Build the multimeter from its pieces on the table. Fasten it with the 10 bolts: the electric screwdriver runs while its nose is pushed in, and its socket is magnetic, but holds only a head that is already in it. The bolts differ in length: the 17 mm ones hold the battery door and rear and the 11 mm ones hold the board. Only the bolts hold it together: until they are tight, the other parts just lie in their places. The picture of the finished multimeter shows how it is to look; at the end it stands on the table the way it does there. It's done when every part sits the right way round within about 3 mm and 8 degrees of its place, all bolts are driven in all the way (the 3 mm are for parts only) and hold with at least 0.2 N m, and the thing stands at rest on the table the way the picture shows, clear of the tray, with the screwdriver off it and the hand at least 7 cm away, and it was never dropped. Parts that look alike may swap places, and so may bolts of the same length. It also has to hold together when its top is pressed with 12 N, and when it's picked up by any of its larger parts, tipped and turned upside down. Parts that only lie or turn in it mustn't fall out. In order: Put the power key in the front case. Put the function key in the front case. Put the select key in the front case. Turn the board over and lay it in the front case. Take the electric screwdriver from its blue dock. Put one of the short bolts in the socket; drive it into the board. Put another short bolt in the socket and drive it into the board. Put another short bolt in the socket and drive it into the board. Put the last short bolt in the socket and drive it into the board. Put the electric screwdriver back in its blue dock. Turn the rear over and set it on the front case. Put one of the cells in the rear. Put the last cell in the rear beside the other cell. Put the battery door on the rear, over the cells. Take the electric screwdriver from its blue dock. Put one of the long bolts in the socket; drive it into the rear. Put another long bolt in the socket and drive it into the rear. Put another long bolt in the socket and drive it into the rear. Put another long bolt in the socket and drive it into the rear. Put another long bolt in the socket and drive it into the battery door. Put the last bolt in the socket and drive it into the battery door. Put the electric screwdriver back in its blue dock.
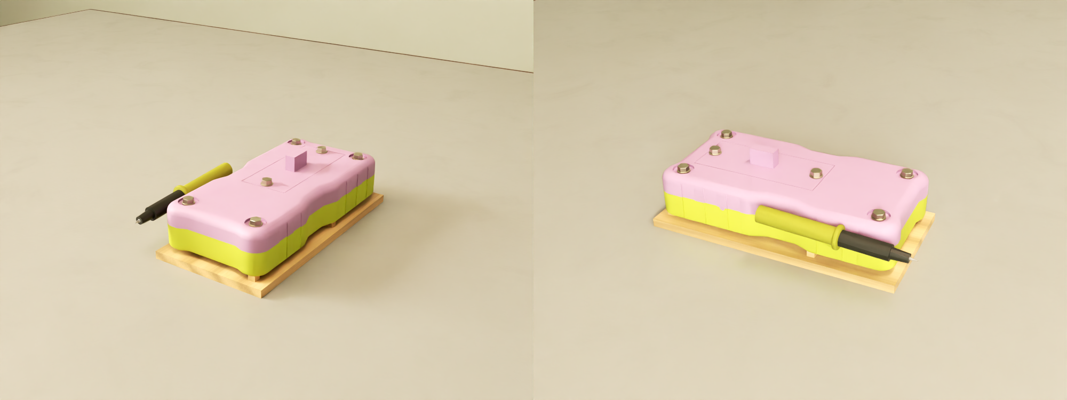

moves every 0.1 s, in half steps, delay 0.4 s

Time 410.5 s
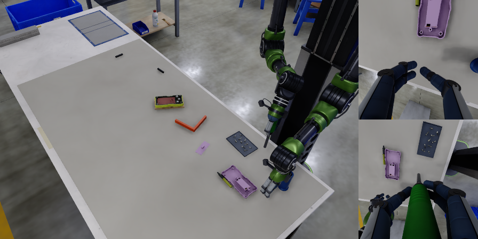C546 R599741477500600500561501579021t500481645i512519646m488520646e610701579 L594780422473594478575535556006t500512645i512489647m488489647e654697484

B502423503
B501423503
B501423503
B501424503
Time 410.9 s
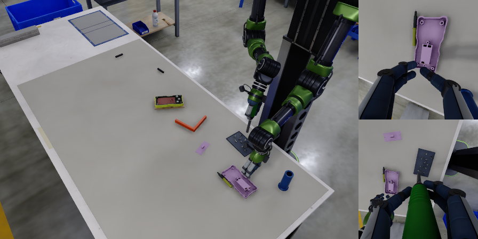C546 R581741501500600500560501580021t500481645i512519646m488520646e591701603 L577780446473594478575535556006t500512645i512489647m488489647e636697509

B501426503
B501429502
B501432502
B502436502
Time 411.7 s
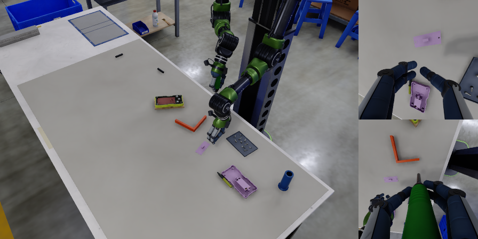C546 R546741549500600499559501581021t500481645i512519646m488520646e555701650 L542780494473594477574535558006t500512645i512489647m488489647e601697557

B501460502
B501466501
B500473501
B500480501
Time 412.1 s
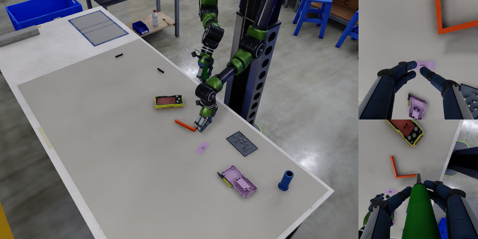C546 R532741566500600499559501581021t500481645i512519646m488520646e541701667 L529780511474594477574535558006t500512645i512489647m488489647e588697574

B500487501
B500494500
hold
hold
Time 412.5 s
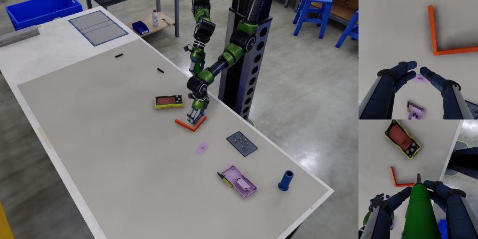C546 R524741577500600499558501581021t500481645i512519646m488520646e534701676 L521780522474594477573535558006t500512645i512489647m488489647e581697583

hold
hold
hold
hold
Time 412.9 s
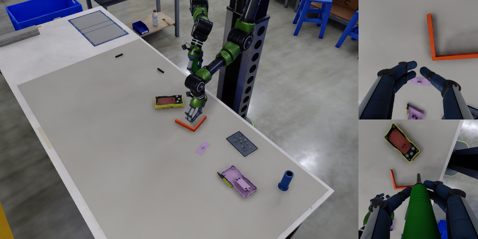C546 R523741578500600499558501581021t500481645i512519646m488520646e533701678 L520780524474594477573535558006t500512645i512489647m488489647e580697585

hold
hold
hold
hold
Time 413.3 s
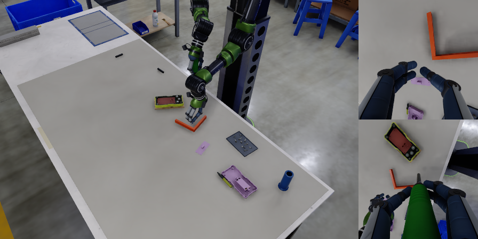C546 R523741578500600500558501581021t500481645i512519646m488520646e533701678 L520780523473594477573535558006t500512645i512489647m488489647e580697585

hold
hold
Ri500492498
R500502503 L500502503
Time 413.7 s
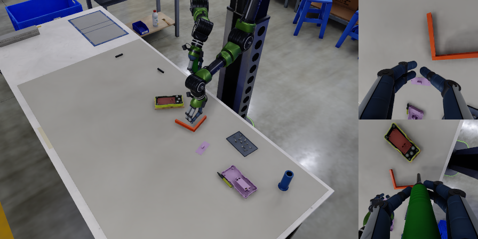C546 R523741578500600499558501581021t500481645i512519646m488520646e533701678 L520780523473594477573535558006t500512645i512489647m488489647e580697585

R500514503t500513495e500516500 L500514503e498516499
R500528503e500532500 L500528503e498532499
R500534503e500542497 L500536503e498542499
R500526503 L502528501
hold
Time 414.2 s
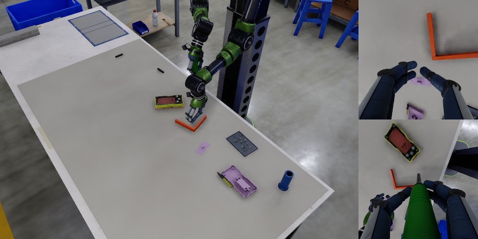C546 R523742578500600499558501581021t500481645i512519646m488520646e533701678 L520781523473594477573535558006t500512645i512489647m488489647e580698584

hold
hold
hold
hold
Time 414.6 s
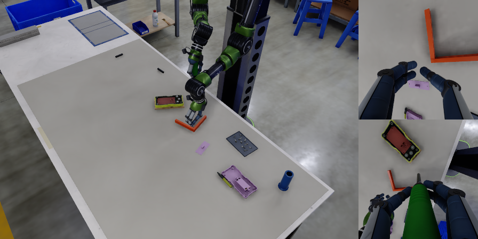C546 R523747578500600500558501581021t500481645i512519646m488520646e533706678 L520786523473594477573535558006t500512645i512489647m488489647e580703585

hold
hold
hold
L502498501500498500500t500505500i500496500m500496500
L510496500502490501500t500513500i500487500m500487500
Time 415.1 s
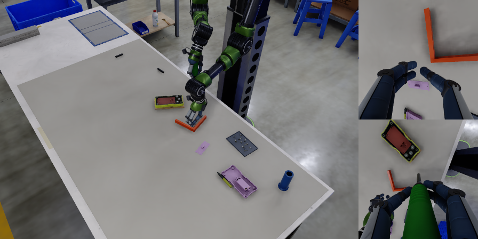C546 R523748578500600500558501581021t500481645i512519646m488520646e533706678 L520786523473594477573535558006t500512645i512489647m488489647e580703584

L522496497504478501500t500520500i500480500m500480500
L546492493509460502500t500525500i500475500m500475500
L567490489512444501500t500526500i500473500m500473500
L581490485514430501500t500527500i500472500m500472500
L586492481516424502500t500519500
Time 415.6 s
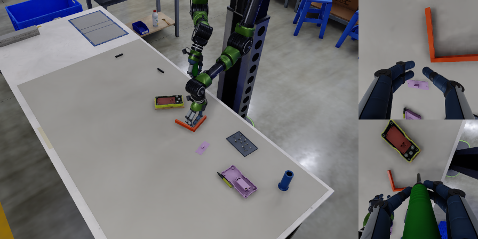C546 R523748578500600499558501581021t500481645i512519646m488520646e533706678 L522786523475594477568534564036t500528645i512474647m488474647e581703585

L587492479516422502500
L587492477516422502500
L584492477516422502500
Ri500491497 L584490477516422502500
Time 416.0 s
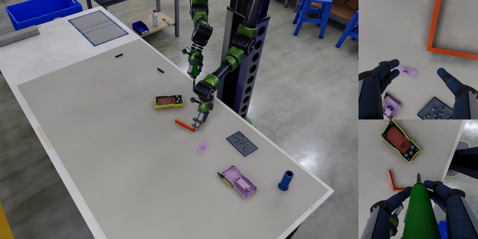C546 R523748578500600499558501581021t500481645i512519646m488520646e533706678 L534785520482595476541529586092t500555646i512446647m488446647e586704585

L586492481516422502500
L586492481516424502500
L586492481516424502500
L587490479516424502500
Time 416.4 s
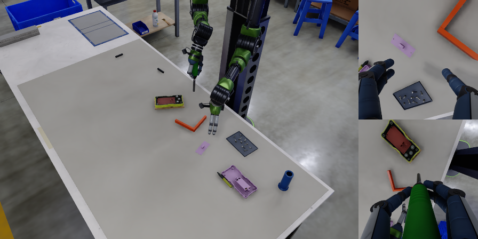C546 R523748578500600499558501581021t500481645i512519646m488520646e533706678 L549784516491597479496520598099t500559646i512443647m488443647e591705585

L588490478516422502500
L587490477514422501500
L586490478514424501500
L582490483514428501500
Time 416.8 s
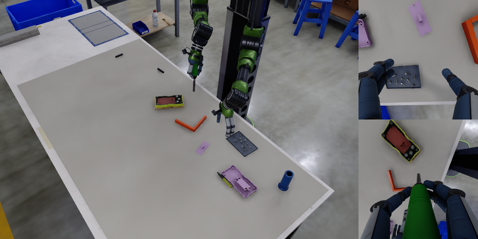C546 R523748578500600499558501581021t500481645i512519646m488520646e533706678 L566782512498599488447509584099t500559646i512443647m488443647e595705585

L567492489512442501500
L546492493509458502500
L524494499
L510496500501490498500
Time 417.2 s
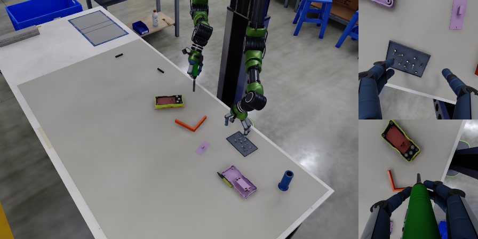C546 R523748578500600499558501581021t500481645i512519646m488520646e533706678 L579781508501600496418503557099t500559646i512443647m488443647e599705584

hold
hold
hold
hold
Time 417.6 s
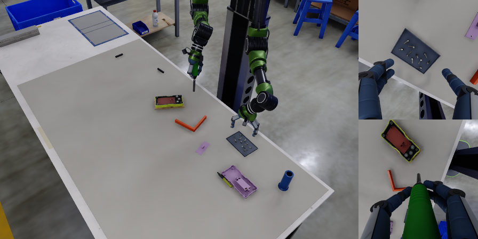C546 R523748578500600499558501581021t500481645i512519646m488520646e533706678 L585780507500600500408500540099t500559646i512443647m488443647e600705584

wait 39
Rt500512496
hold
hold
hold
hold
hold
hold
hold
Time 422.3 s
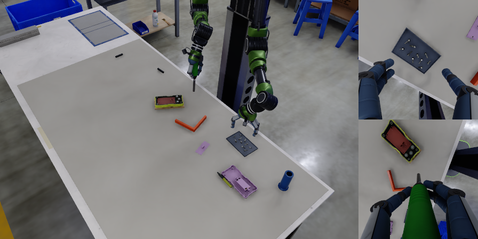C546 R523748578500600500558501581021t500481645i512519646m488520646e533706678 L586780507501600500408501540099t500559646i512443647m488443647e600705584

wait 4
B500501500
B500508500
B500519500
B500527500
R508498493 B500525501
hold
hold
hold
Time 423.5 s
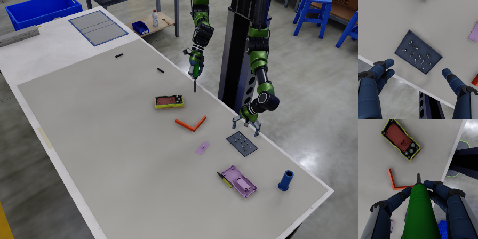C546 R526748574500600499558501581021t500481645i512519646m488520646e537706673 L589780503501600500408501540099t500559646i512443647m488443647e604705579

hold
hold
hold
hold
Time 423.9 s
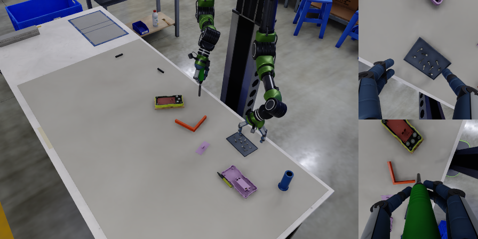C546 R530748569499600500558500581021t500481645i512519646m488520646e539706670 L592781499501600501408501540099t500559646i512443647m488443647e606705577

hold
hold
hold
hold
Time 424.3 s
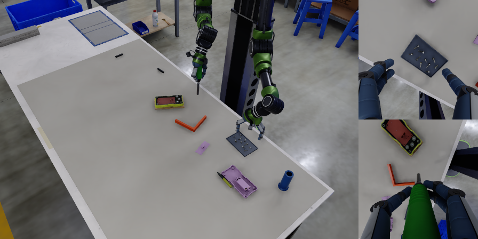C546 R529748570500600499558501581021t500481645i512519646m488520646e539706670 L591780500501600500408501540099t500559646i512443647m488443647e606705576

hold
hold
hold
L503500500500502500500t500496500i500504500m500504500
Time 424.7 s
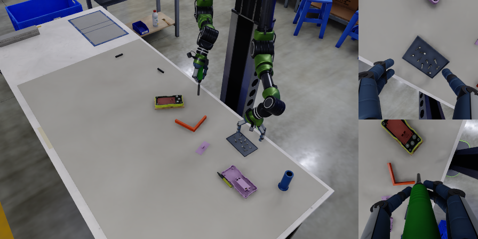C546 R529748570500600499558501581021t500481645i512519646m488520646e539706670 L592780499501600500408501540099t500559646i512443647m488443647e606705576

L505502504501508498500t500489500i500511500m500511500
L509508505501520496500t500489500
L518518504501536493500t500489500i500511500m500511500
L527530501501552488500t500489500i500511500m500511500
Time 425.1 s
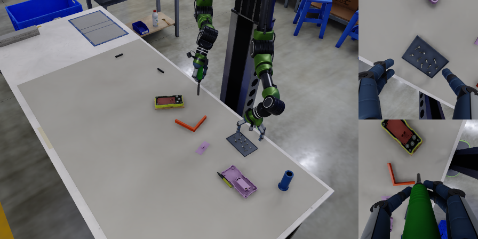C546 R529748570500600500558501581021t500481645i512519646m488520646e539706670 L592781499501600500408501540098t500558646i512443647m488443647e606705576

L533536500503564487500t500489500i500511500m500511500
L533542500503568487500t500488500i500512500m500512500
L532540502503564487500t500488500i500512500m500512500
L529538502503554490500t500488500i500513500m500513500
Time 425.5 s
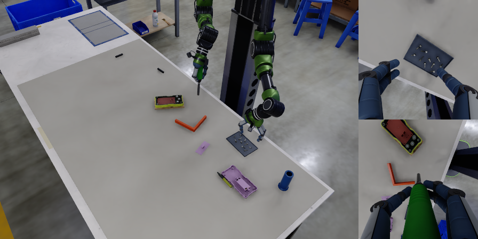C546 R529748570500600499558501581021t500481645i512519646m488520646e539706670 L594784499505600500417504556070t500544646i512457647m488457647e606704572

L522530504502536491500t500487500i500513500m500513500
L516520502501522496500t500487499i500513499m500513499
L508510503t500490500m500510500
Lt500491497i500508498m500508498
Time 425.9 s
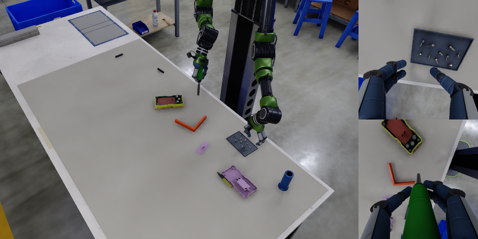C546 R529748570500600500558501581021t500481645i512519646m488520646e539706670 L600791499512599499445507583041t500529646i512471647m488471647e605702565

Lt500482491i500515494m500515494
Lt500473485i500522490m500522490
Lt500479488i500518492
Lt500489495i500511496m500511496
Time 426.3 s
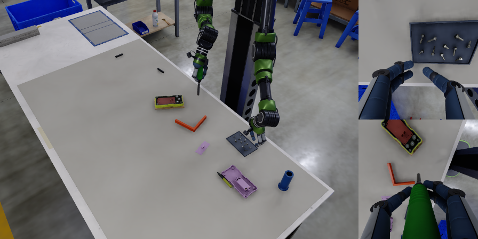C546 R529748570500600499558501581021t500481645i512519646m488520646e539706670 L602794499514599499453508588014t500516645i512484646m488484647e605701562

Lt500495499i500507498m500506498
Lt500497500i500504499m500504499
Ri500491496 Lt500513507i500492504m500492504
Li500492504m500492504
hold
